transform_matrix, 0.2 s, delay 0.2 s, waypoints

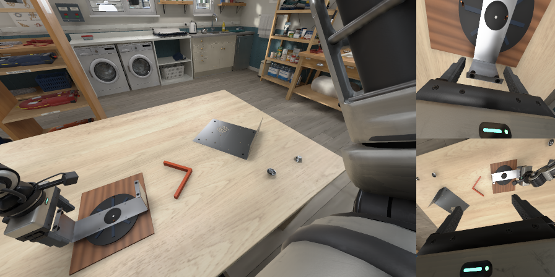R 402 -38 531, 0 0 -100, 0 100 0, 110. L 449 206 73, 0 -5 -100, -100 6 0, 86. Base. Head -31 40. Camera 113 -44 510, 66 -39 -64, -51 -86 0
right matrix: -1.000 0.002 -0.001 0.402 0.002 1.000 -0.001 -0.038 0.001 -0.001 -1.000 0.531; gripper: 0.110
left matrix: -0.059 -0.998 -0.002 0.449 -0.997 0.059 -0.049 0.206 0.049 -0.001 -0.999 0.073; gripper: 0.086
base: 0.000 0.000 0.000
head: -0.539 0.698

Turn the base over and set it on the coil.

right matrix: -1.000 0.001 0.002 0.402 0.001 1.000 -0.001 -0.038 -0.002 -0.001 -1.000 0.530
left matrix: -0.062 -0.998 -0.006 0.449 -0.997 0.062 -0.054 0.207 0.054 0.002 -0.999 0.073
head: -0.529 0.698
